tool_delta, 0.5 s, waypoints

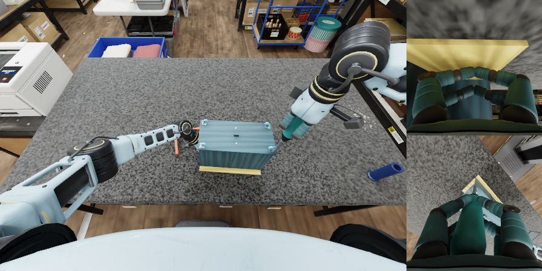R 244 367 252, 2 100 5, -73 5 -68, 6, tips 23 -11 128, 19 11 128, -19 5 127, -19 -7 128. L 61 687 344, 66 75 -4, 6 0 100, 0, tips 19 6 106, 19 -5 106, -19 -6 108, -19 6 108. Base. Head 0 58. Camera 1460, 0 85 53, 100 0 0

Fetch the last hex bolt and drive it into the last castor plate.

R500500500500501501494t495521488i500468478m500475482r500528480 L505499502501500500500t500498500i500504499m500505497r500495497 B500500500
